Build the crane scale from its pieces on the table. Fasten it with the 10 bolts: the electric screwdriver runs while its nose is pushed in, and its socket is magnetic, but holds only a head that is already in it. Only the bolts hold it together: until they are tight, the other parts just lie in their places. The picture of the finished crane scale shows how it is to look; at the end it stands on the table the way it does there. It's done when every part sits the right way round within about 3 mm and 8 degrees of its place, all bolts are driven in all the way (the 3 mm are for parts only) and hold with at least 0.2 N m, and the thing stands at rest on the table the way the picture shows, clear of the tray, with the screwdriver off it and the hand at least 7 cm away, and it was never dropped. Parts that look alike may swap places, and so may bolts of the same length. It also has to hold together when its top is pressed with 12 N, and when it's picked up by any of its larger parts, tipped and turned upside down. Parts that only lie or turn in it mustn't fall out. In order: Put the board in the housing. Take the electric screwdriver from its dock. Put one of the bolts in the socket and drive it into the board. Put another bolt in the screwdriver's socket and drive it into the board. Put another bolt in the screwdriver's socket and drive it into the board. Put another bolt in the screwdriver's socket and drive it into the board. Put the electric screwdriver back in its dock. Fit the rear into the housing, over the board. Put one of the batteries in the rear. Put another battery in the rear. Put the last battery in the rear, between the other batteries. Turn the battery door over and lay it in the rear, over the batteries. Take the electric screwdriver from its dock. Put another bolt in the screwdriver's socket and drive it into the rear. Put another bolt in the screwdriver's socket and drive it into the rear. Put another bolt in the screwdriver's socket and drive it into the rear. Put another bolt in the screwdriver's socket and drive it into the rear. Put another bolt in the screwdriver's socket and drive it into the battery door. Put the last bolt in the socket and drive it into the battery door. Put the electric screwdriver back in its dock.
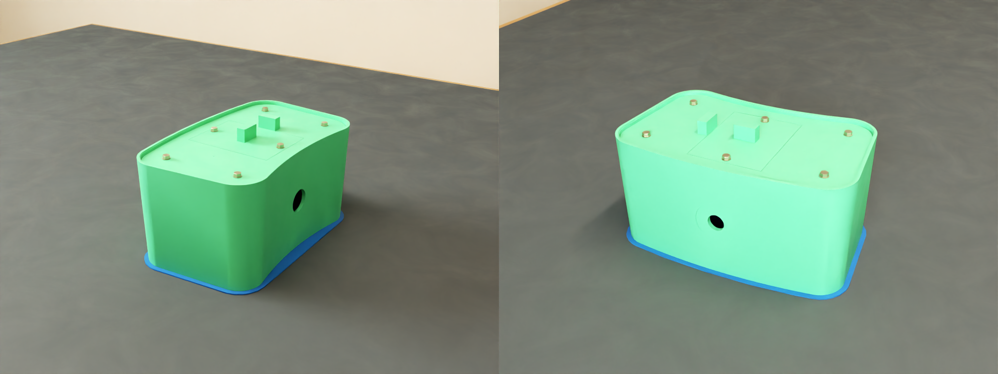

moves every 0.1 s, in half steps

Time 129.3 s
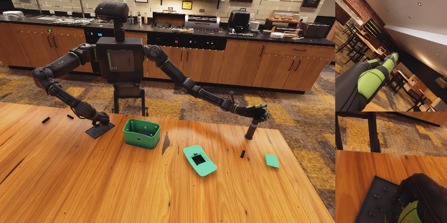C536 R407673453480598506568510573002t518534606i518560608m506543574r490540566l478539559e342601465 L630634431509498400403522491000t565404580i523419605m505416611r487422606l469431591e543635522

L487498502
L487498502
L489498503
L499496502
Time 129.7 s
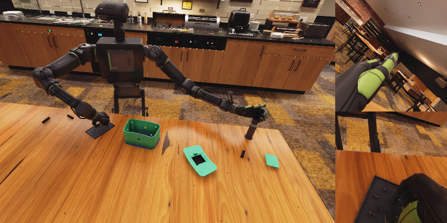C536 R407673453479598506568510573002t518534606i518560608m506543574r490540566l478539559e342601465 L628634431509497400403522491000t565404580i523419605m505416611r487422606l468430591e542637523

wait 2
Ll499501500
hold
Li500501500
Li500513493m500514492r501513492
